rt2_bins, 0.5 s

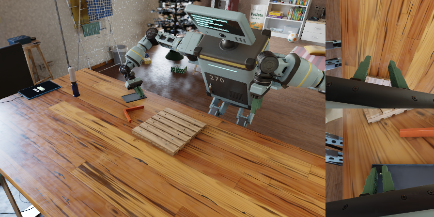R 305 -493 18, 15 81 -57, 98 -18 0, 12. L 432 279 267, -1 0 -100, 100 -4 -1, 41. Base. Camera 1392 498 818, -68 -51 -53, -60 80 1

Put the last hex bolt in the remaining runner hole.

0 128 129 136 128 128 128 255 128 128 128 128 128 128 159 128 128 128
